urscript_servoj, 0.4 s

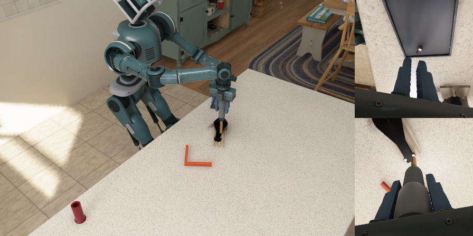R joints 95 26 -88 52 -90 96 -63, 614 -238 229, 0 -1 -100, 100 -2 0, 38. L joints 40 21 -42 88 -116 93 119, 464 63 40, -10 -42 -90, 97 -24 0, 10. Torso joints 367. Base. Camera 1042 -1500 1199, -37 70 -61, 90 44 -4
servoj([1.6514, 0.4566, -1.5301, 0.9054, -1.5695, 1.6746, -1.0963]) # right
rq_move(167) # right
servoj([0.6936, 0.3672, -0.7379, 1.5325, -2.0248, 1.6238, 2.0805]) # left
rq_move(232) # left
set_torso([0.367])
set_base([0.000, 0.000, 0.0000])

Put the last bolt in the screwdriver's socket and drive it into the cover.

servoj([1.6532, 0.4588, -1.5293, 0.9101, -1.5696, 1.6751, -1.0933]) # right
rq_move(190) # right
servoj([0.6819, 0.3663, -0.7442, 1.5131, -2.0311, 1.6036, 2.0624]) # left
set_base([0.000, 0.000, -0.0002])
